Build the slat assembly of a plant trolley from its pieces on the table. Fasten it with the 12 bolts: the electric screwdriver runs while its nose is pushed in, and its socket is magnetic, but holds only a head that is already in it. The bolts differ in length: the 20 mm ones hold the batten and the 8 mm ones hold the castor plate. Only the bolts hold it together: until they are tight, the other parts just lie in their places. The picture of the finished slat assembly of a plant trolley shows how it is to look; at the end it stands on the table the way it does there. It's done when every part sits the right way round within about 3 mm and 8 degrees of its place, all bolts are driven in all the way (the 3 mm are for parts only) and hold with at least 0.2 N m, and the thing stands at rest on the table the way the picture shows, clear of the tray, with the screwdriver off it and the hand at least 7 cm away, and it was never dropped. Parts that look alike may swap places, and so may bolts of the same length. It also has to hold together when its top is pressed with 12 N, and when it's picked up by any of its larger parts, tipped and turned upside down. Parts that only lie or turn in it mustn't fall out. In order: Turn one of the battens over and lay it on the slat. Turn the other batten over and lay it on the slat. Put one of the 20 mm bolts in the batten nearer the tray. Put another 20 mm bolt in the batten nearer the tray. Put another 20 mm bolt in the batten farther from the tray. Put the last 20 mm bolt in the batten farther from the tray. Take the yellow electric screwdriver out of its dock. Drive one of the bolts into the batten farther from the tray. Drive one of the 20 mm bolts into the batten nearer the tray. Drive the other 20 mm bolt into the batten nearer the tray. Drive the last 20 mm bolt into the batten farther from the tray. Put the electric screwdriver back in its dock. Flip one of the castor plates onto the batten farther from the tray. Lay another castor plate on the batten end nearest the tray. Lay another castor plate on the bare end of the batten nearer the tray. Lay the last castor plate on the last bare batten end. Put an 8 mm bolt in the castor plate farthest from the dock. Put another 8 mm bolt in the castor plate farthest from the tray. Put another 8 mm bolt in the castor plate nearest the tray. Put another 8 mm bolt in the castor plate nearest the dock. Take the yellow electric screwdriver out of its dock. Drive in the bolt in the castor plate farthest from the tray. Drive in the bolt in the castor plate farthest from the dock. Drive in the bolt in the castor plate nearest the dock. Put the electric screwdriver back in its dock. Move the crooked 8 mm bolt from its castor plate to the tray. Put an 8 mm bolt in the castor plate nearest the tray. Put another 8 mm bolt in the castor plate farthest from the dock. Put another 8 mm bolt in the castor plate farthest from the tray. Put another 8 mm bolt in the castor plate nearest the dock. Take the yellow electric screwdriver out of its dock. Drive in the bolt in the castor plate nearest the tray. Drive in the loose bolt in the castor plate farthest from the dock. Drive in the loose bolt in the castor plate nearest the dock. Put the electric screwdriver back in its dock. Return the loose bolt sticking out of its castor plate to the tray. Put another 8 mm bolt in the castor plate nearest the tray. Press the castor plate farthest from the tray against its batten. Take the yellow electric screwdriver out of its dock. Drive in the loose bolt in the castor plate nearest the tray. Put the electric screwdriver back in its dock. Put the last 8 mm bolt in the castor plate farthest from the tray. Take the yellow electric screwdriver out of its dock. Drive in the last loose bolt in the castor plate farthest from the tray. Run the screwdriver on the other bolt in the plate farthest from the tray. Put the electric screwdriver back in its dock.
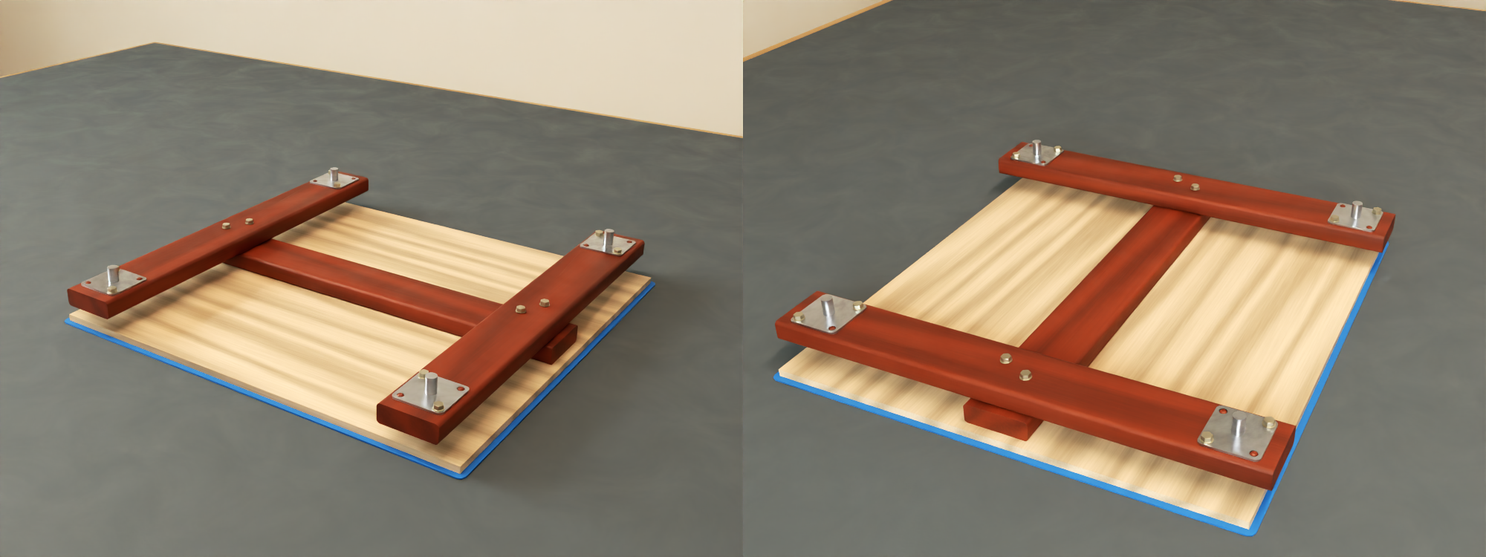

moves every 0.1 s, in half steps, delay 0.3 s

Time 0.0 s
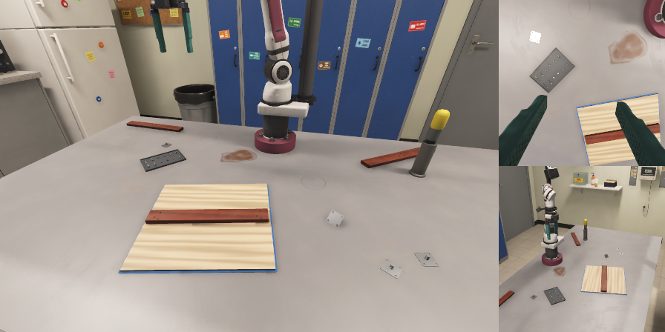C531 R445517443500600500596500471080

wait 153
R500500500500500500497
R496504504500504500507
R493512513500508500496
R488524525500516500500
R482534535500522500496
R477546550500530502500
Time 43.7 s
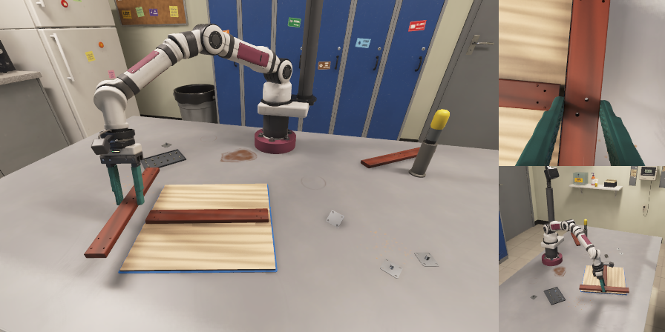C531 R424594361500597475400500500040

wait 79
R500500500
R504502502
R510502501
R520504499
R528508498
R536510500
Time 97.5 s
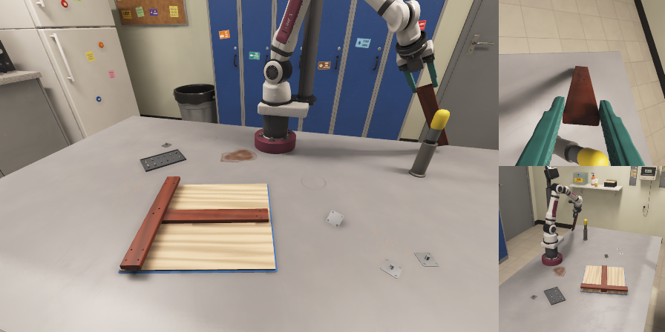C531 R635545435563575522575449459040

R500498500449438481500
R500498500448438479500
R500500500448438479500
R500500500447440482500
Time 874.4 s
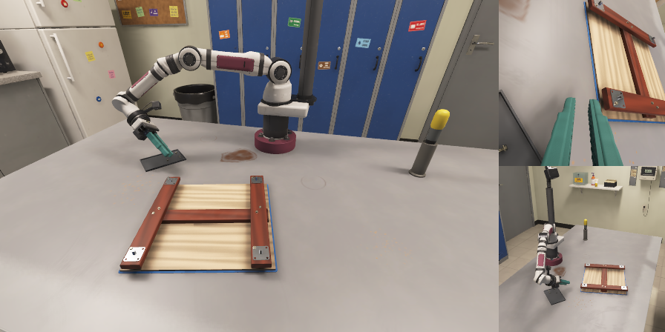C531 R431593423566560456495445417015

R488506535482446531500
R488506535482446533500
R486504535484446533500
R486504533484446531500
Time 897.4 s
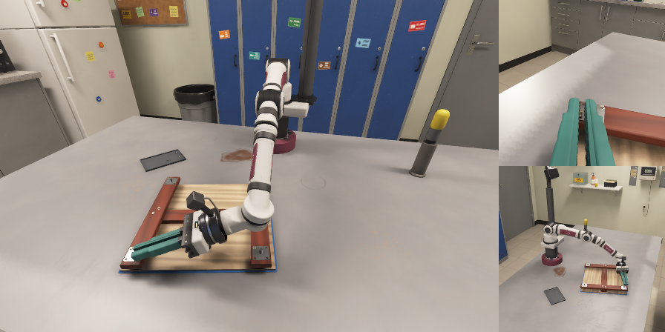C531 R441596326405527484484501599006

hold
R500504500
R500504500
hold
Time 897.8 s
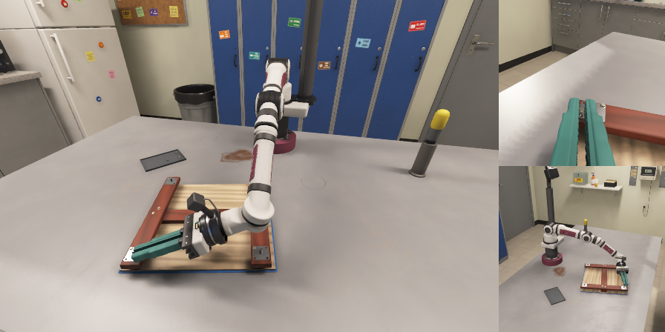C531 R441596326405527484484501599006

hold
R500500500
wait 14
R500502500
R498504500
R498504500
hold
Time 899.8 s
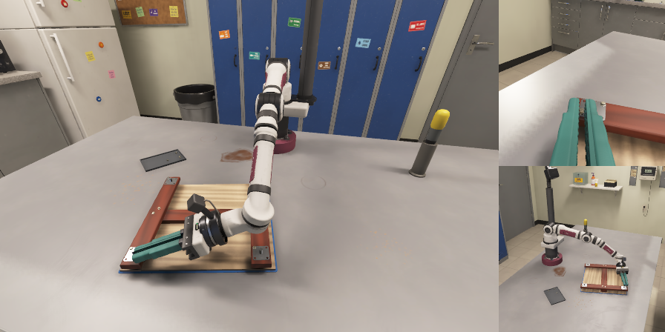C531 R441597326405527484484501599006

hold
hold
R500504500
R500504502
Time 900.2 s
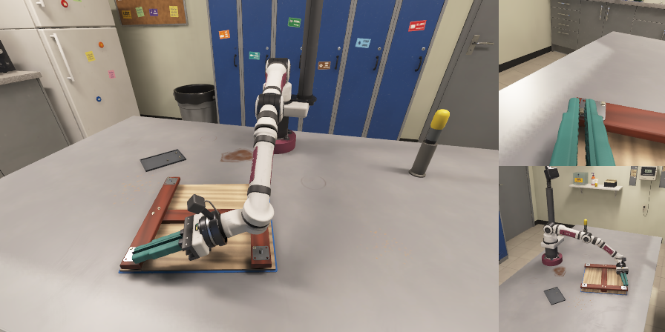C531 R441597326405527484484501599006

hold
R500504500
hold
R502506498
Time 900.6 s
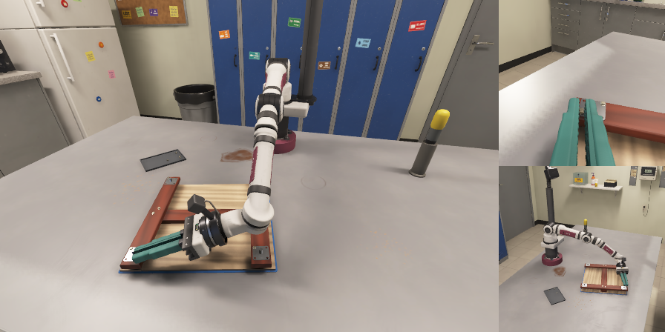C531 R441597326405527484484501599006

hold
R502504500
R502504500
hold
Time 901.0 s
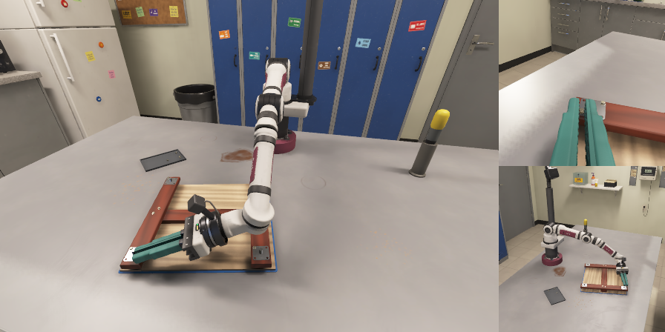C531 R441597326405527485484501599006

hold
R504504500
hold
hold
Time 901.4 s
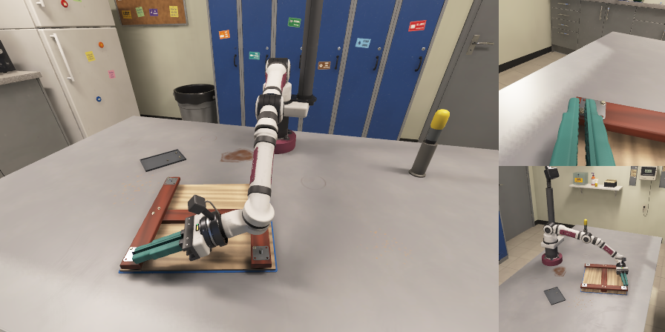C531 R441597326405527484484501599006

R502502500502500494500
R500502502501500490500
R500502500503500486500
R498502500503500486500
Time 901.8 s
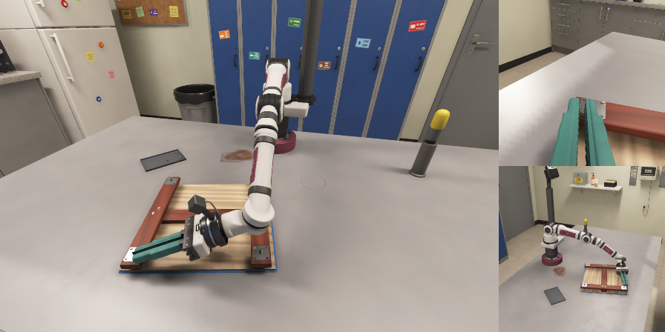C531 R441597326405526484484501599006

R498502500503500488500
R500504500501500490500
hold
hold
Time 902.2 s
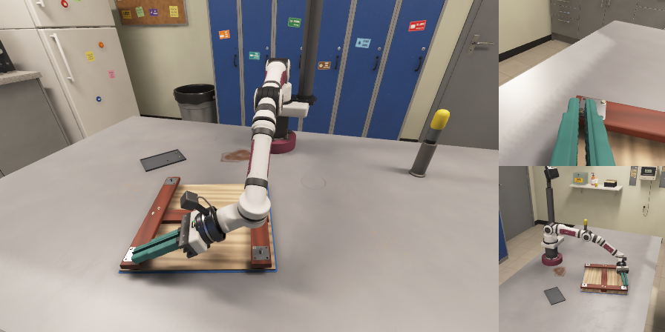C531 R441598326408536485484501599006

hold
hold
hold
hold
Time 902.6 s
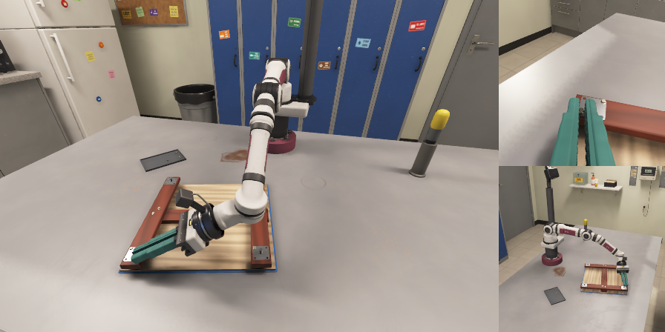C531 R441598326409539485484501599006

hold
hold
hold
hold
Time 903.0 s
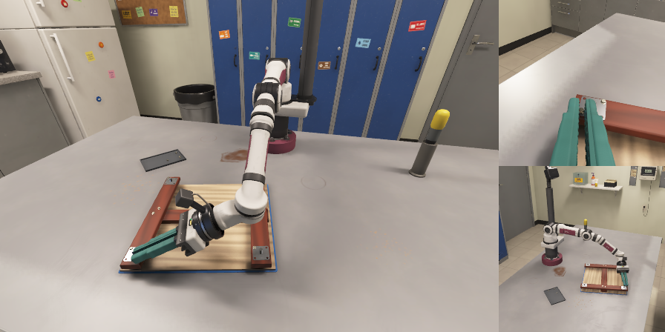C531 R441598326409539485484501599006

hold
hold
hold
hold
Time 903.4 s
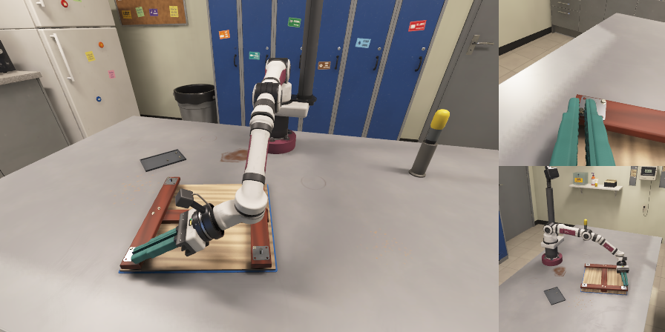C531 R441598326409539485484501599006

R500502500500498498515
R500502500500498498506
hold
hold
